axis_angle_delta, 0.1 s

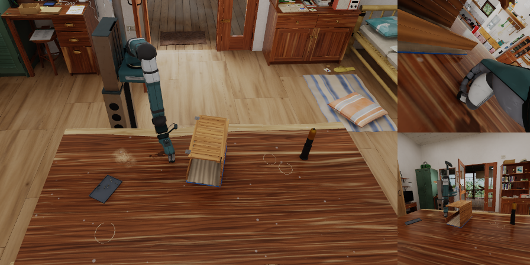R 310 -537 -4, 8 -11 -99, 35 -93 13, 0, tips 18 39 106, 19 52 108, 7 44 69. Base. Camera 491 -1656 1282, -2 72 -69, 100 4 1

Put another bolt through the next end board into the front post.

position: 0.0 0.0 0.3; gripper: 0.0; thumb: 0.0 0.1 0.0; index: 0.0 -0.1 0.0; middle: 0.0 0.0 0.0
base: 0.0 0.0 0.0
